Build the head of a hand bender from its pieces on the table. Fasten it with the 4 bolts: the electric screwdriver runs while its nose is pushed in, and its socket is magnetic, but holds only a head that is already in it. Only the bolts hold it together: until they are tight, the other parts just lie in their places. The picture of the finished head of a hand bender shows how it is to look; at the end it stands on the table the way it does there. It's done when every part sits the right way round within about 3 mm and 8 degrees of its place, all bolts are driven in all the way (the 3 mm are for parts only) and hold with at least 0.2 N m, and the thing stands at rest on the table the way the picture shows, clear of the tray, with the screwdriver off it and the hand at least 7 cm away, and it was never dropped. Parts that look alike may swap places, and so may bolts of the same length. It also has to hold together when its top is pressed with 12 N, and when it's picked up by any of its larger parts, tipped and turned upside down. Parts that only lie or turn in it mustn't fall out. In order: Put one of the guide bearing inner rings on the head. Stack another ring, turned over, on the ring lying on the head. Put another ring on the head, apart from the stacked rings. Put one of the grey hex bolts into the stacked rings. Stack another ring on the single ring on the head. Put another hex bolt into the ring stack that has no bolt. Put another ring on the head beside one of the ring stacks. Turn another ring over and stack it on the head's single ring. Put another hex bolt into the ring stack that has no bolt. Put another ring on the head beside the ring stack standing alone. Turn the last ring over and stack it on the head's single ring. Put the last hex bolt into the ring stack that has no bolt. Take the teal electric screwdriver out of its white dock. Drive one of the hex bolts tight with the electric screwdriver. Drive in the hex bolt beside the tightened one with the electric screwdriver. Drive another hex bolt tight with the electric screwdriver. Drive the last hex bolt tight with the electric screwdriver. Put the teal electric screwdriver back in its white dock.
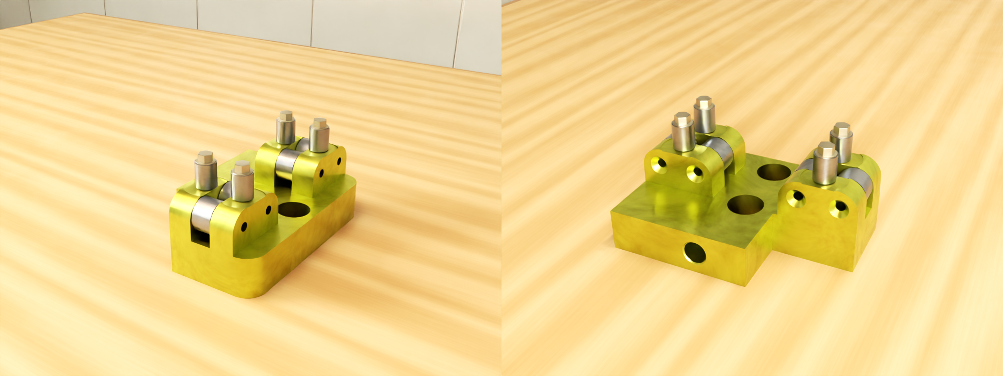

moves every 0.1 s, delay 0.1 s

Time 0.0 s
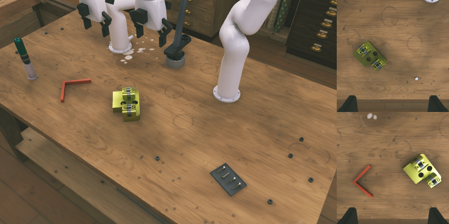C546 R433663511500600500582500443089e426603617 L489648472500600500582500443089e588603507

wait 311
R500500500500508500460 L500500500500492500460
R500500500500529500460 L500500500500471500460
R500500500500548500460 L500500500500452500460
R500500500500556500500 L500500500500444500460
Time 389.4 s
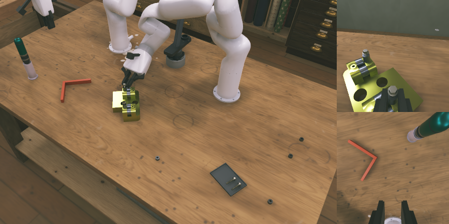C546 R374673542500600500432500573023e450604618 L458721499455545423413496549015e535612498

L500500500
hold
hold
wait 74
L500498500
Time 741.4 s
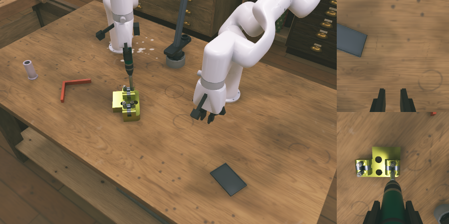C546 R463680497501600500488500599035e437601599 L538698428500600500417500556021e609611505

Re510500501
hold
R500508502
hold
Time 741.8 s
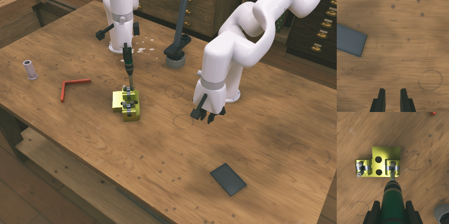C546 R463680497501600500488500599035e439601600 L538698428500600500417500556021e609611505

hold
hold
hold
R499504503
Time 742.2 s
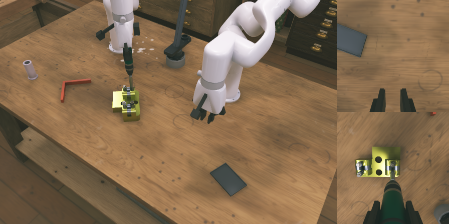C546 R463680497500600501488499599035e439601599 L538698428500600500417500556021e609611505

R499499503
R499491503
R500484502
R501478495
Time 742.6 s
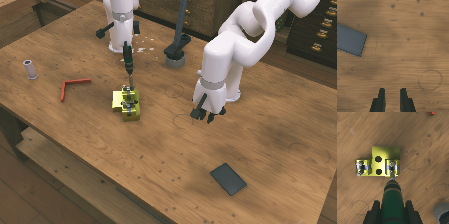C546 R463679497501600500488500599035e439601600 L538698428500600500417500556021e609611505

R503480484
R503490474
R504495464
R504498459
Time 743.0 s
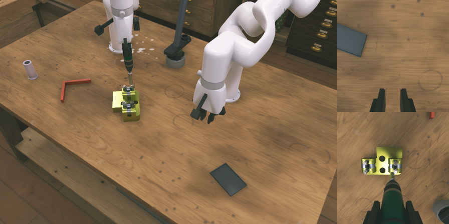C546 R464672492500600502488498599035e440601594 L538698428500600500417500556021e609611505

R505499459
R504498464
R504499471
R502502481500500500500
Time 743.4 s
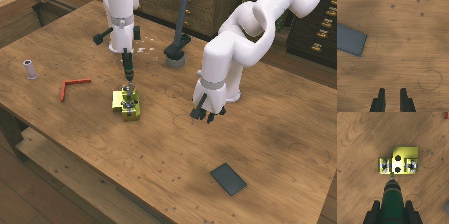C546 R466672475500600502488498599035e441605578 L538698428500600500417500556021e609611505

R501504490
R501503496
R501501499
hold
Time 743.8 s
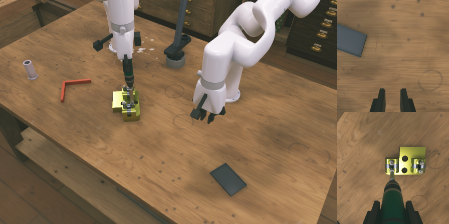C546 R467673470500600502488498599035e442607572 L538698428500600500417500556021e609611505

hold
hold
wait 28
R500500499
R500502499
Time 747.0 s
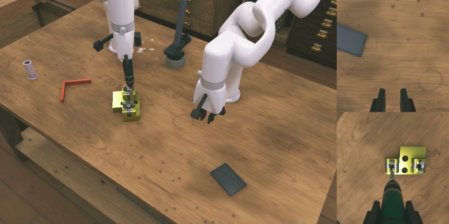C546 R467673470500600502488498599035e442607572 L538698428500600500417500556021e609611505

R500504499
R500505500
R499505501
R498506503
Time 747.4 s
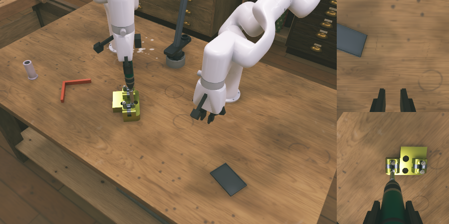C546 R467675469500600502488498599035e442608572 L538698428500600500417500556021e609611505

R498505503
R498506502
R499507502
hold
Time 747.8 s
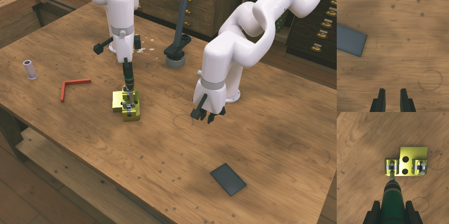C546 R466677470500600502488499599035e441607573 L538698428500600500417500556021e609611505

hold
hold
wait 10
R500506501
R500507501
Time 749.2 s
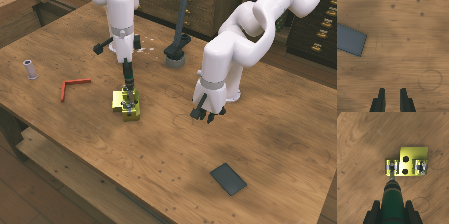C546 R466677470500600501488499599035e441607573 L538698428500600500417500556021e609611505

hold
R499507502
R499508502
hold
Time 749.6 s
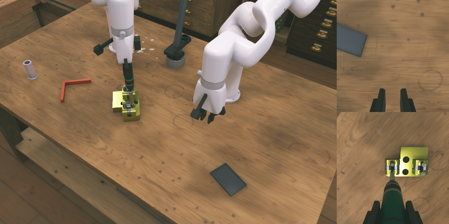C546 R466678470500600501488499599035e441607573 L538698428500600500417500556021e609611505

R500508501
hold
R500508502
R499508502
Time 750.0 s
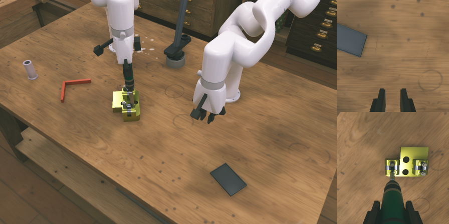C546 R466678470500600501488499599035e441607573 L538698428500600500417500556021e609611505

R499509502
hold
hold
R500508502
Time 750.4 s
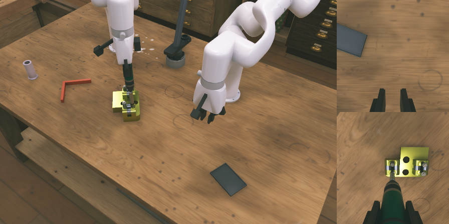C546 R466679470500600501488499599035e441607573 L538698428500600500417500556021e609611505

R500509502
hold
hold
hold
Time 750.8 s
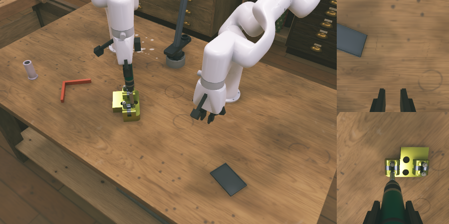C546 R466679470500600501488499599035e441607573 L538698428500600500417500556021e609611505

R499509501
hold
hold
hold
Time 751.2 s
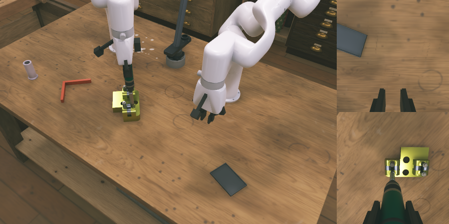C546 R466679470500600501488499599035e441607573 L538698428500600500417500556021e609611505

R500509502
hold
hold
hold
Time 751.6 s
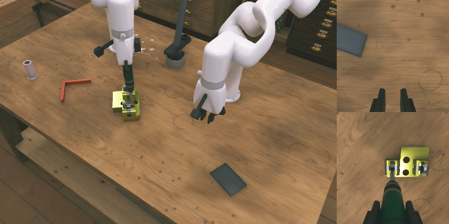C546 R466680470500600501488499599035e441607573 L538698428500600500417500556021e609611505

hold
hold
hold
hold
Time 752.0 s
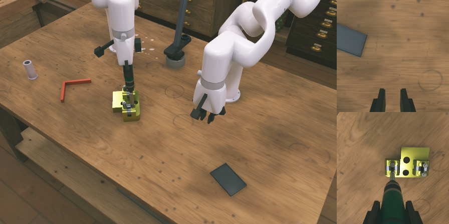C546 R466680470500600501488499599035e442607573 L538698428500600500417500556021e609611505

hold
R499508502
hold
R499509502
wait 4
R499505502
R500498502
R499488501
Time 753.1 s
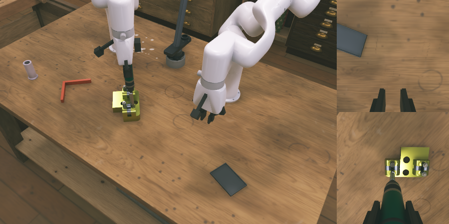C546 R466679470500600501488499599035e441607573 L538698428500600500417500556021e609611505

R497480500
R489476498
R478484495
R477499496
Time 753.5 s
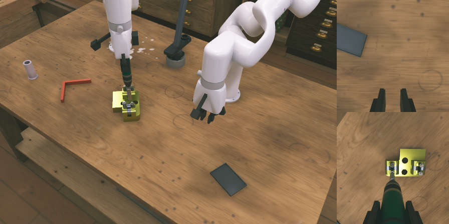C546 R463672470500600502488498599035e441607573 L538698428500600500417500556021e609611505

R486503497
R497503499
hold
hold
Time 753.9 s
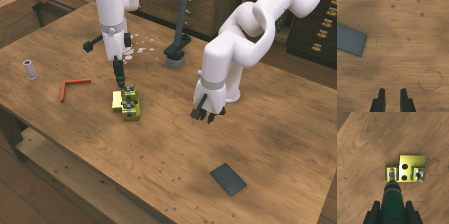C546 R458674469500600502488498599035e440607573 L538698428500600500417500556021e609611505

hold
hold
hold
hold
R500499500
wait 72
R500499500
R500501500
R500503500
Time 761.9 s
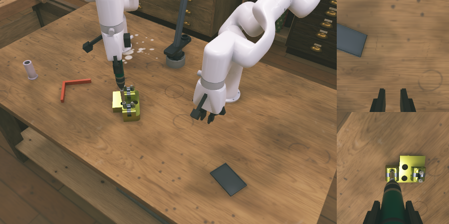C546 R458674469500600502488498599035e440607573 L538698428500600500417500556021e609611505

R500505500
R501505501
R501506502
R501508503
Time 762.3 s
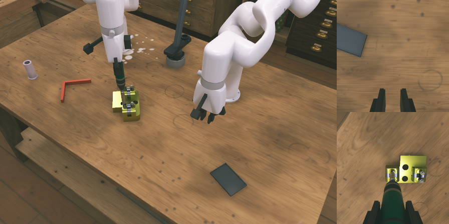C546 R458676469500600502488498599035e440607573 L538698428500600500417500556021e609611505

R501510503
R500510503
R500509502
hold
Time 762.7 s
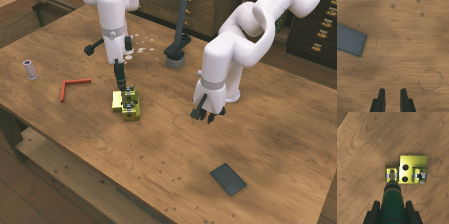C546 R458678469500600501488499599035e440607574 L538698428500600500417500556021e609611505

hold
hold
hold
hold
